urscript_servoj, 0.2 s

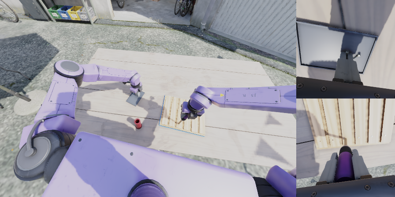R joints 130 40 42 133 83 67 55, 357 -149 932, 0 0 -100, 7 -100 0, 30. L joints 91 34 54 84 82 63 102, 529 198 776, -1 -5 -100, 96 -28 1, 2. Torso joints 771. Base. Camera 114 15 1470, 49 11 -86, 22 -97 0
servoj([2.2654, 0.6939, 0.7336, 2.3170, 1.4411, 1.1612, 0.9546]) # right
rq_move(173) # right
servoj([1.5885, 0.6010, 0.9425, 1.4583, 1.4296, 1.0909, 1.7860]) # left
rq_move(250) # left
set_torso([0.771])
set_base([0.000, 0.000, 0.0000])

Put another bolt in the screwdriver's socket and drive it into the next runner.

servoj([2.2547, 0.6932, 0.7290, 2.3132, 1.4365, 1.1524, 0.9569]) # right
rq_move(199) # right
servoj([1.6327, 0.6009, 0.9312, 1.4967, 1.4111, 1.1193, 1.7742]) # left
rq_move(255) # left
